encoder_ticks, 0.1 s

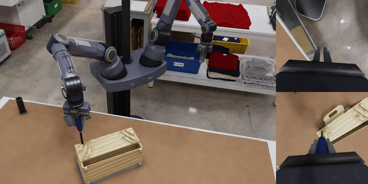R joints 70 42 64 72 -57 84 29, 444 -535 293, 0 0 -100, 62 79 0, 30. L joints -8 3 -23 116 -21 58 11, 344 330 312, 0 -1 -100, -26 97 -1, 11. Torso joints 594. Base. Camera 1339 -799 1186, -66 43 -62, 54 84 2
2840,2522,2779,2869,1402,3005,2380,30,1958,2086,1788,3368,1808,2703,2175,11,594,0,0,2048

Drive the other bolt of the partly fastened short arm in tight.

2843,2526,2778,2872,1403,2999,2381,0,1958,2086,1789,3367,1808,2704,2176,11,593,0,0,2048
